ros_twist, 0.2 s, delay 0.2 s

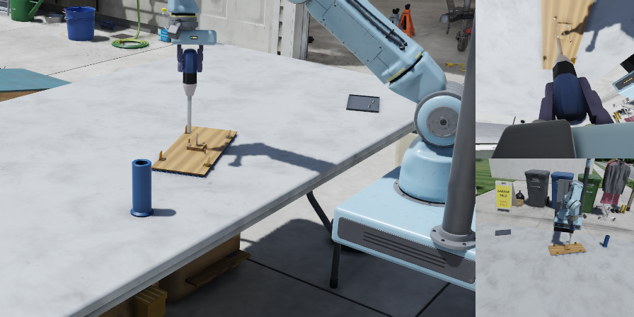R 665 116 218, -11 13 -99, -77 -64 0, 33. Base. Camera -459 1441 680, 54 -75 -37, -80 -60 4

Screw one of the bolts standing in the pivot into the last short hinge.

twist: {linear: {x: -0.004, y: 0.001, z: -0.024}, angular: {x: 0.00, y: 0.00, z: 0.00}}
gripper: {position: 0.023}
cmd_vel: {linear: {x: 0.000, y: 0.000}, angular: {z: 0.00}}
